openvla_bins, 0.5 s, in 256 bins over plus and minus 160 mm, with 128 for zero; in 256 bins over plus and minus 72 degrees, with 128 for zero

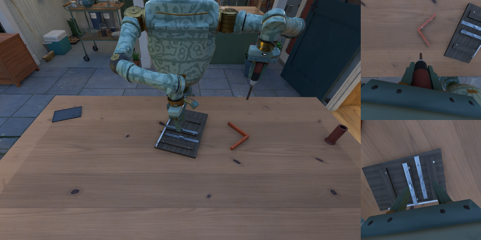R 3 19 814, 14 74 65, -29 66 -69, 59. L 330 -195 774, -1 72 69, -97 -17 16, 32. Base. Camera 690, 1 -72 -69

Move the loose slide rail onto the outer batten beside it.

131 129 128 128 129 127 138 128 128 128 128 128 128 50 128 128 128
